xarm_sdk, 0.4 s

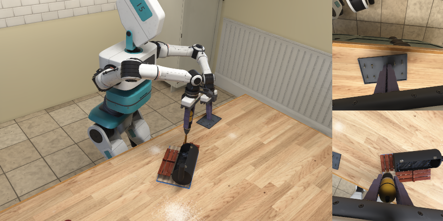R 482 -133 193, -1 -1 -100, 0 -100 1, 36. L 478 231 17, 17 -2 -99, 13 99 0, 2. Base. Camera 935 -1310 1094, -37 75 -55, 88 48 6
right.set_servo_cartesian([481.9, -132.5, 192.7, 179.5, 0.4, -0.1])
right.set_gripper_position(239)
left.set_servo_cartesian([477.6, 230.7, 16.8, 179.9, 9.7, 172.3])
left.set_gripper_position(12)
base.move(0.0, 0.0, 0.0)

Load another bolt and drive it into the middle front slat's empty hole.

right.set_servo_cartesian([478.4, -132.9, 191.8, 179.8, 0.0, -0.1])
right.set_gripper_position(173)
left.set_servo_cartesian([477.6, 230.8, 15.8, 180.0, 9.6, 172.3])
left.set_gripper_position(2)
